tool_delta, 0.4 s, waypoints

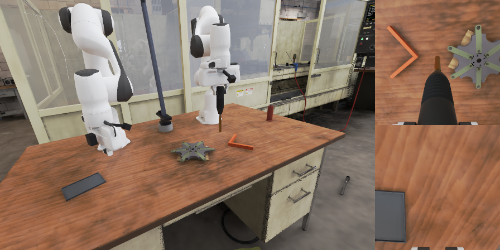R -315 302 581, 1 100 0, 74 0 -67, 13. L 144 159 841, 0 100 -1, -93 0 -36, 36. Camera 473, -2 35 94, 100 6 0

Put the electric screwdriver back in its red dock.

R500500500 L505412476501500428490
